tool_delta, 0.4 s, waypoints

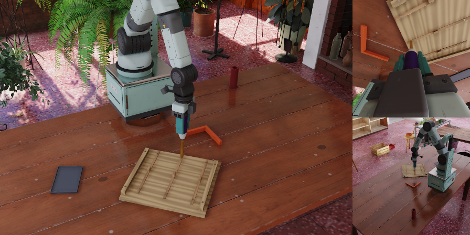R 39 907 1358, 0 100 0, -46 0 -89, 35. Camera 1068, 1 54 84, 100 -2 0

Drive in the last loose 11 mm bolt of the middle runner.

R500500504500500500490
